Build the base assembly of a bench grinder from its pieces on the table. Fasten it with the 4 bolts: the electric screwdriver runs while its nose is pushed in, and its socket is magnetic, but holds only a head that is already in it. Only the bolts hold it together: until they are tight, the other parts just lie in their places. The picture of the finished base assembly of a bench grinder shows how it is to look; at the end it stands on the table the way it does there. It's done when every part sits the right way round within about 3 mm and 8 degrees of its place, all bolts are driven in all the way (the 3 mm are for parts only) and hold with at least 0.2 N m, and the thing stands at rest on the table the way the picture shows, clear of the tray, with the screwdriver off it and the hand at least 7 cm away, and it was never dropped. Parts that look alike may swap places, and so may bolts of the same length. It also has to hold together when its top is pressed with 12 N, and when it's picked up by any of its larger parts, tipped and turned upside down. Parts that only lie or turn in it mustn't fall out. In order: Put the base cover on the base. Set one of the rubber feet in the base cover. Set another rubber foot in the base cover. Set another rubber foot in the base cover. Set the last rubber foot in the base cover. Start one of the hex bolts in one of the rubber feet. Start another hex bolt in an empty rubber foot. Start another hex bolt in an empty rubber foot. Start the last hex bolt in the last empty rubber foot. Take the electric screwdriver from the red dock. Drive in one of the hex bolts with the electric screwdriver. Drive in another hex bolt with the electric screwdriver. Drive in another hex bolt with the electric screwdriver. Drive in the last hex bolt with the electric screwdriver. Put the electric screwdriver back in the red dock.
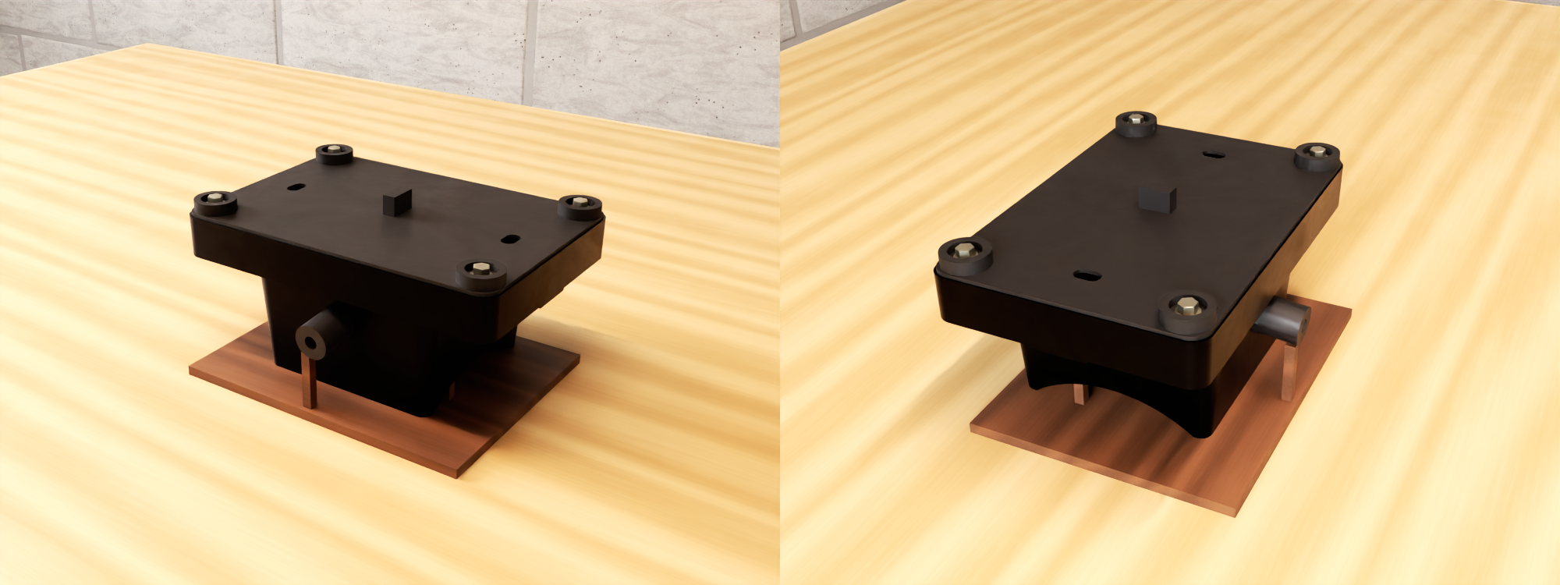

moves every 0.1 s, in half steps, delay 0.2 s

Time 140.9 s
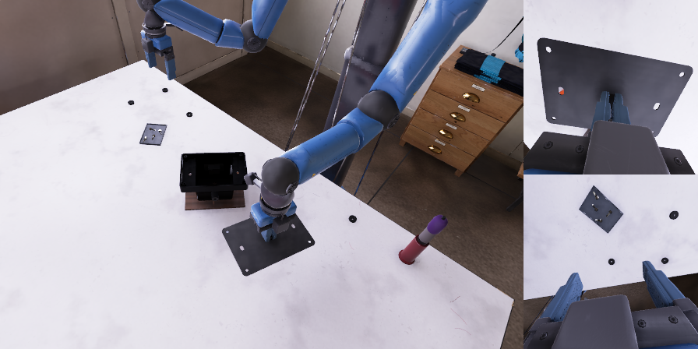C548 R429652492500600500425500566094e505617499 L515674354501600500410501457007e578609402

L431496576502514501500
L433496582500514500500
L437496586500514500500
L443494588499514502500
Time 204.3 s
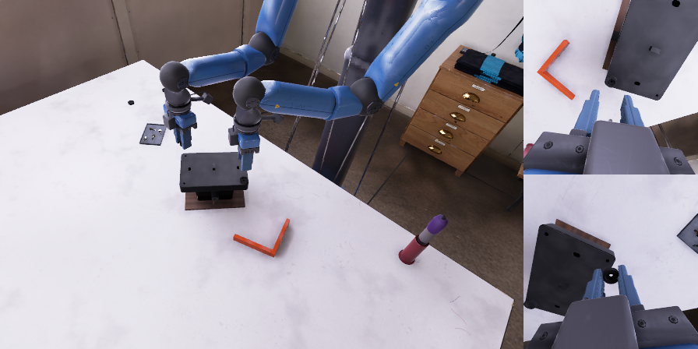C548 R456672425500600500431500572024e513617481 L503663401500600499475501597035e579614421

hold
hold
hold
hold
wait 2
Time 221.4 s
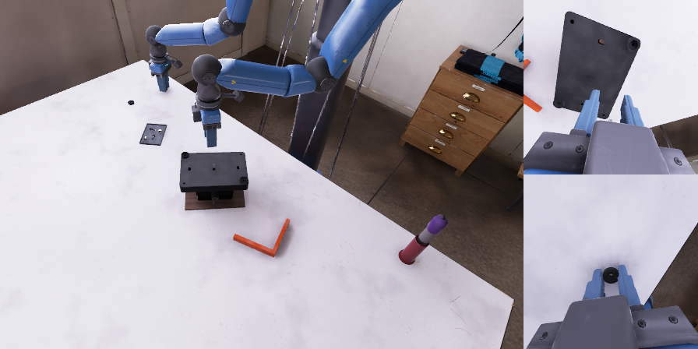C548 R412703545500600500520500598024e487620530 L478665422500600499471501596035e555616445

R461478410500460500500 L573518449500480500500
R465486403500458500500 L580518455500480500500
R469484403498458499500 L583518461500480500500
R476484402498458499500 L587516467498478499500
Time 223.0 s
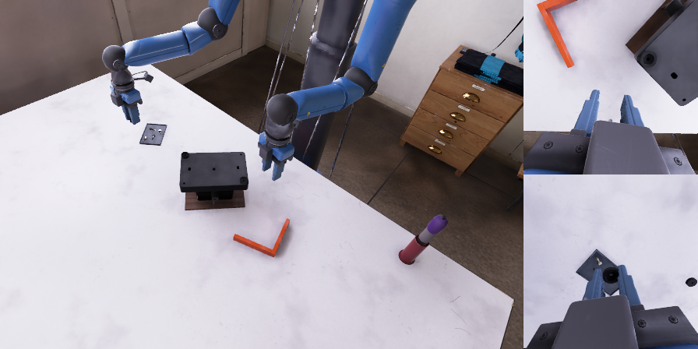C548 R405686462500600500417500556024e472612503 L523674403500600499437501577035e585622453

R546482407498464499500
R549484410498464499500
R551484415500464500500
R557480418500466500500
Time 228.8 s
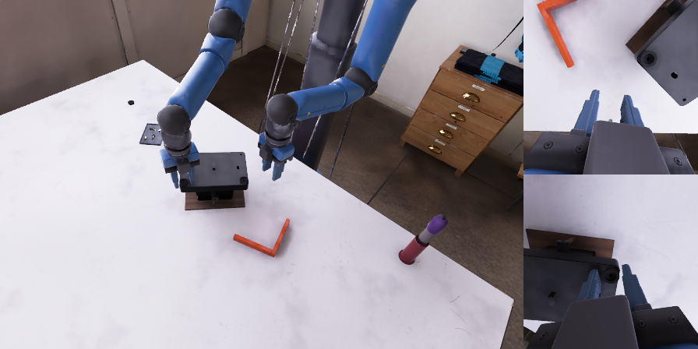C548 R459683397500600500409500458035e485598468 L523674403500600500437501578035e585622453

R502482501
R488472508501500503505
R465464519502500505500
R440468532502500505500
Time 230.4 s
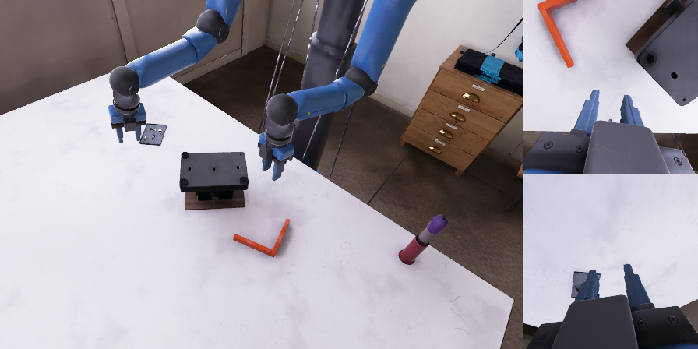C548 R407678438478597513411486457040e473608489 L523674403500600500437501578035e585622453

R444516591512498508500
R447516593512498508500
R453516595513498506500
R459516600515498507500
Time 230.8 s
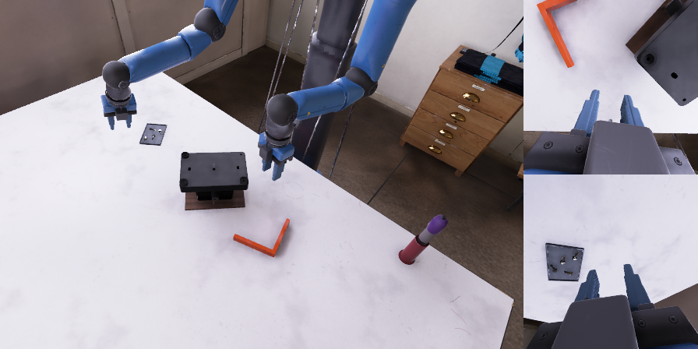C548 R394682459473594521412485455040e470609496 L523674403500600500437501578035e585622453

R463518602515498505500
R469518604514498502500
R473516604514498502500
R478516604516496503500
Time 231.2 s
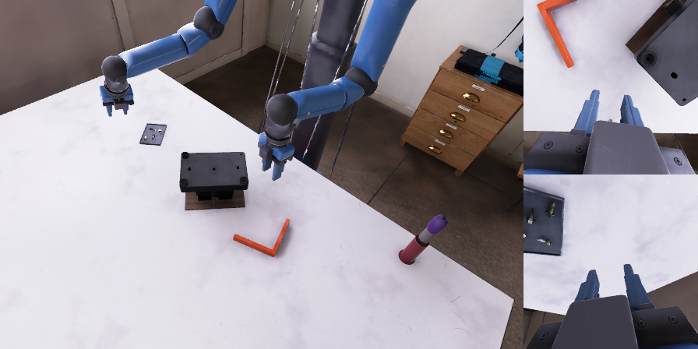C548 R386686481470590531413488452040e469611503 L523674403500600500437501578035e585622453

R480514603517496501500
R485514601515496500500
R488512604516496498500
R493518600516498498500
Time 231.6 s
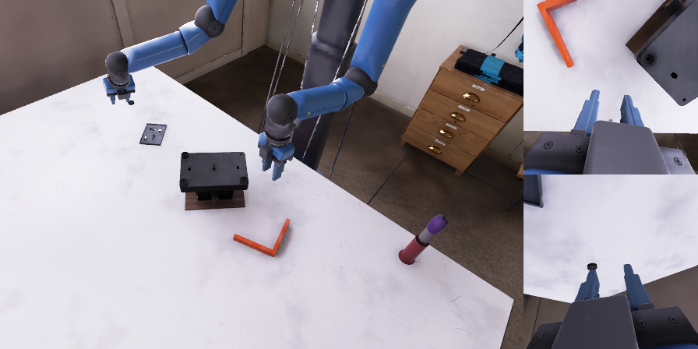C548 R382689504469586540415493448040e469613510 L523674403500600500437501578035e585622453

R499534585514498498500
R502542558510498498500
R502534525
R501520503
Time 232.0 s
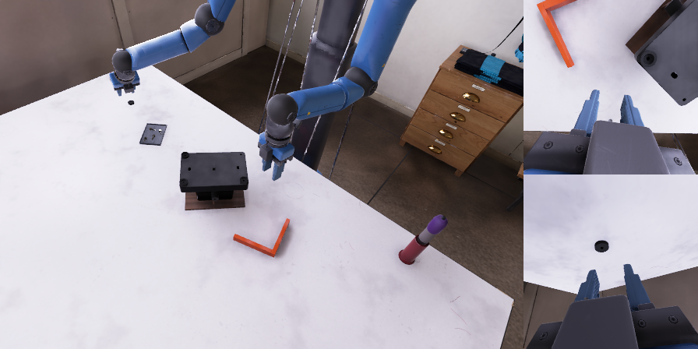C548 R381695522470583547415500447040e468613514 L523674403500600499437501578035e585622453

hold
hold
hold
hold
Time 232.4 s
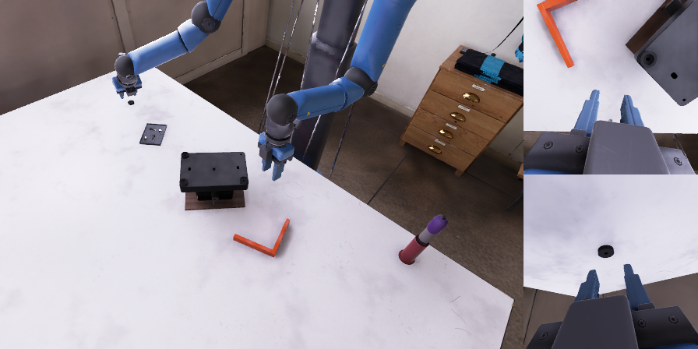C548 R381699523470582548416500446040e466612514 L523674403500600500437501578035e585622453

hold
hold
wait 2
R503504499
R504512500
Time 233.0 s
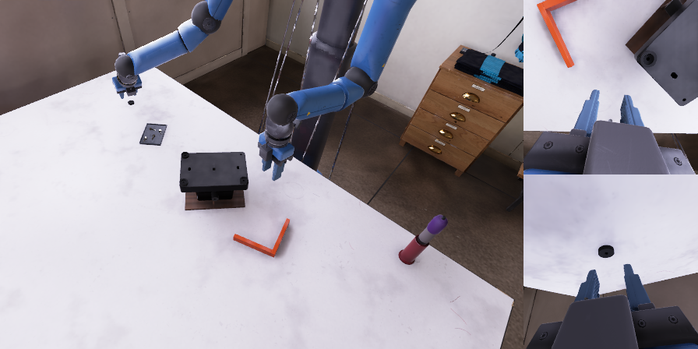C548 R381699523470582548416500446040e466612514 L523674403500600500437501578035e585622453

R503520499
R501526498
R501524498
R501518498
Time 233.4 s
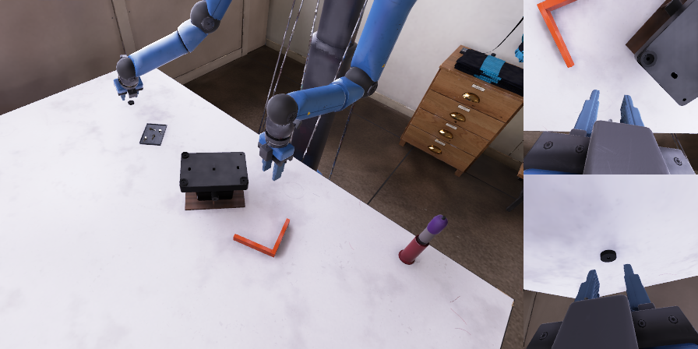C548 R382702523470582548416500446040e463610513 L523674403500600499437501578035e585622453

R500508500
hold
hold
hold
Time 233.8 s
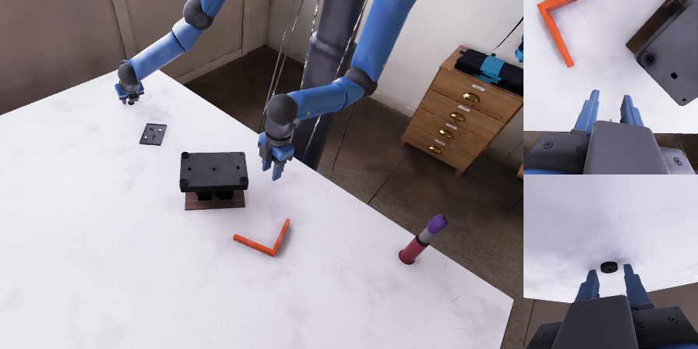C548 R382706523470582548416500446040e460609512 L523674403500600500437501578035e585622453

R500500500500500500460
hold
hold
hold
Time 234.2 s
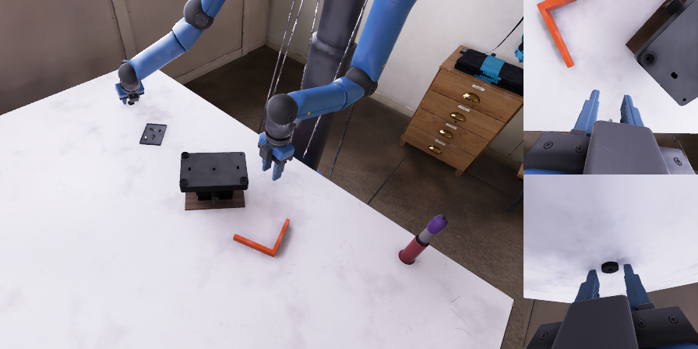C548 R382706523470582548416500446040e460609512 L523674403500600499437501578035e585622453

hold
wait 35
L500500500500500500505
R501496498 L497502503504498502500
R501488498 L491504509511496505500
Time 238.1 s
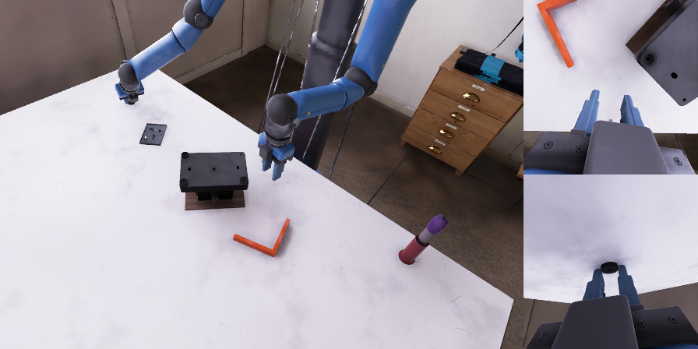C548 R382706523470582548416500446024e460608512 L523674403500600499437501578035e585622453

R502474496 L479506521521494512500
R503460493498502499500 L466506531534490517500
R516460470490508493500 L458504536545484522500
R536470439481512489500 L451500537550480525500
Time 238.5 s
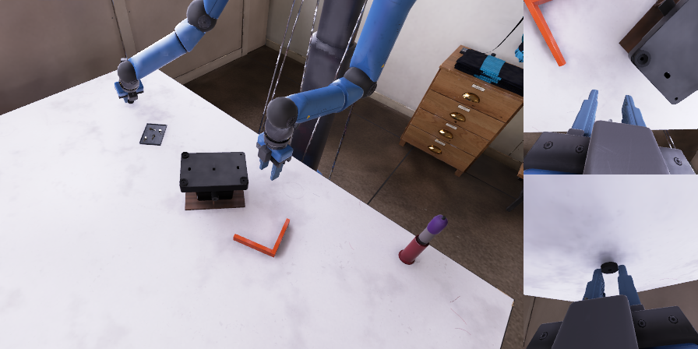C548 R382701522470582548415500447024e466612513 L520675406494599511434487574040e583622451

R548480423476514485500 L450492534551478527500
R552486418473512481500 L449482525553476528500
R550486417474510480500 L449474516554474526500
R552486418474508480500 L448468508553472528500
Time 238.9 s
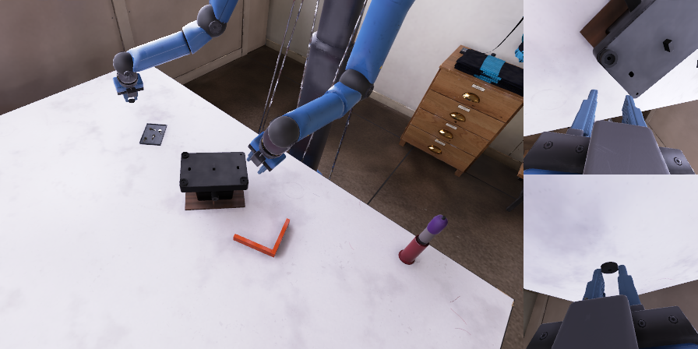C548 R390695508481591537411500454024e472614512 L509674414472585544431450552040e579621446

R554484419474506480500 L453462497553470528500
R555480422477502479500 L460456486552468526500
R557474422478500477500 L462454477548470524500
R557472422478498477500 L465460476543472521500
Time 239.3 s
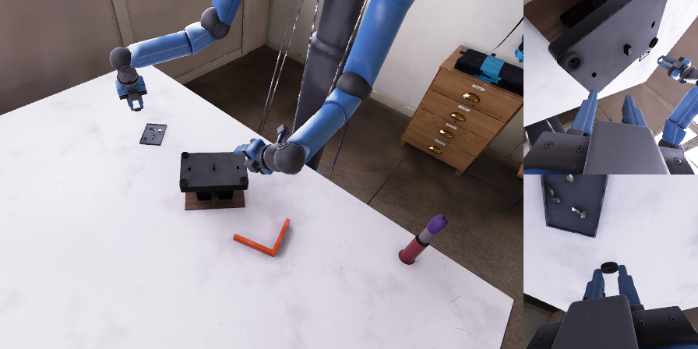C548 R401692490497598520409505458024e474615511 L498667415445553564437423510040e577620440

R559470421478496477500 L467472485528480515500
R562468425478494477500 L475490502514490508500
R564470430478492475500 L483498508
R569472434477492474500
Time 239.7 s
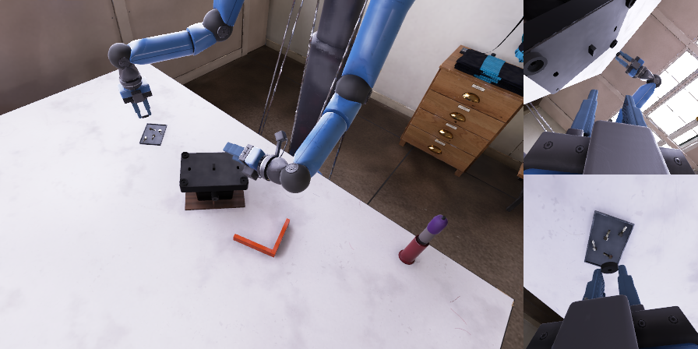C548 R414685473513599503412513454024e477616509 L490660411428527564449417478040e575620436

R573474436477490472500
R577478436479490473500
R575480435480490471500
R575484435478490470500
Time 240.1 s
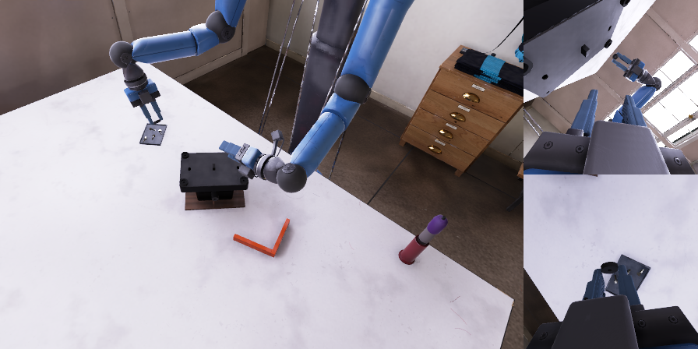C548 R430679459532594489419521445024e479616508 L489660412427526564450417477040e575620437

R573488436479492469500
R574490439482494468500
R575490441482496468500
R574490443482496468500
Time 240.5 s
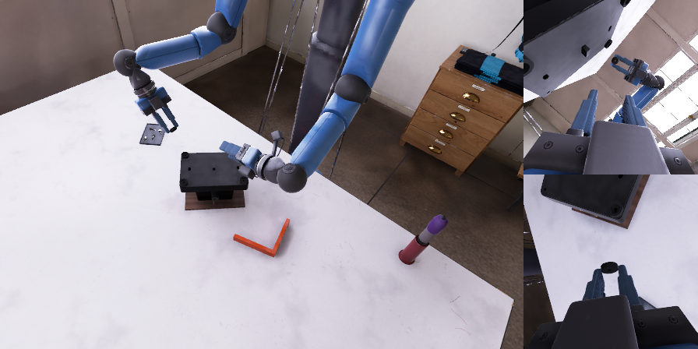C548 R446676445552582478429528436024e478615504 L489660412427526564450416477040e575620437

R574486443482498466500
R575482446483500464500
R574478448486502463500
R572472447487504461500
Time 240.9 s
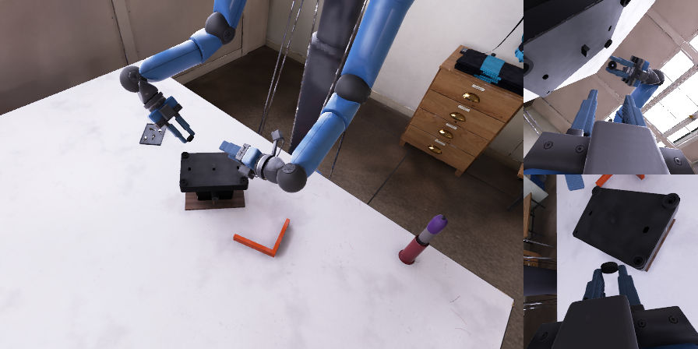C548 R462673432571563470439536429024e478614500 L489660412427526564450416477040e575620437

R565472452488504464500
R556474464491504467500
R541478472493504473500
R529484480496504480500
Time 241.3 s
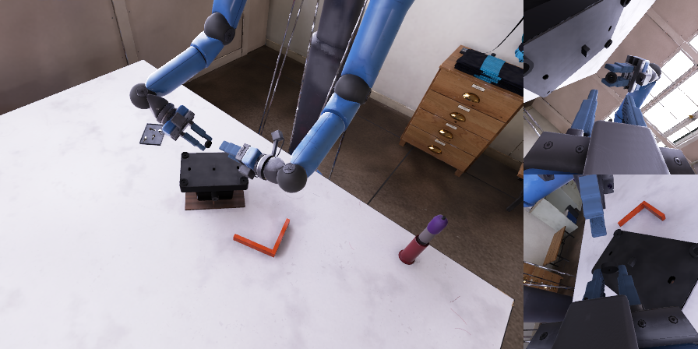C548 R476668423584542465448543427024e478613496 L489660412427526564450417477040e575620437

R516492489499504488500
hold
hold
hold
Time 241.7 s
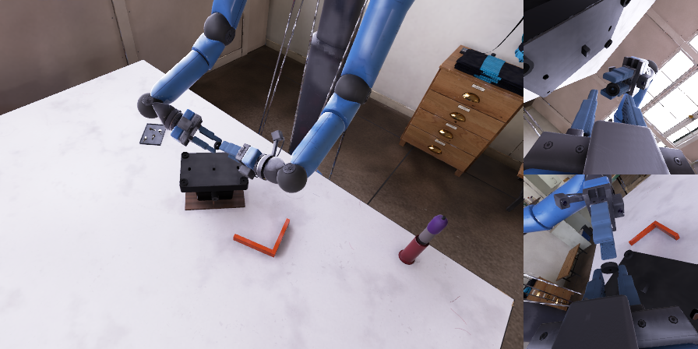C548 R483664418588527461453548426024e478612494 L489660412427526564450417477040e575620437

hold
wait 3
L493500506
L482502512
L475504517
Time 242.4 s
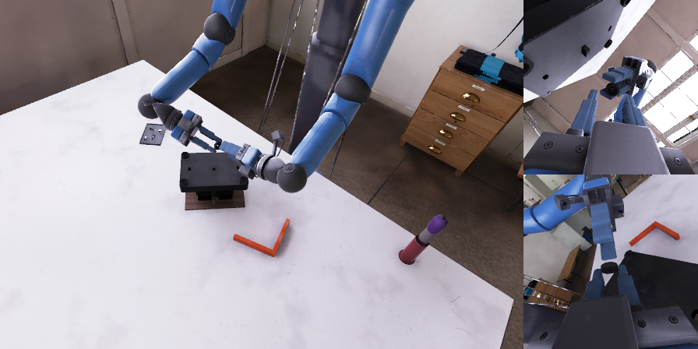C548 R483664418588527461453549427024e478612494 L488660412427526564450416477040e575620437

L474506519
L479506517
L485506513
L492504507
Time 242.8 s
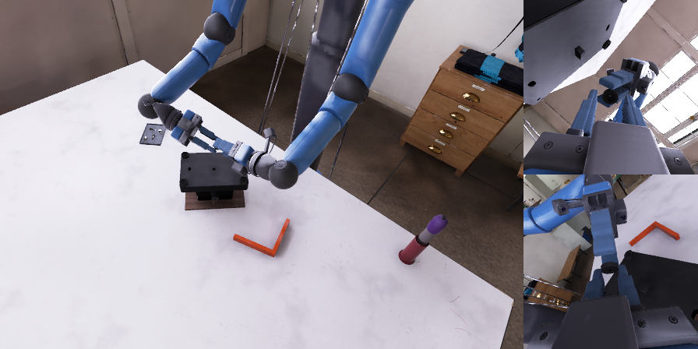C548 R483664418588527461453549427024e478612494 L483661416427526564450417477040e573619437

hold
hold
L500498500500500500460
hold
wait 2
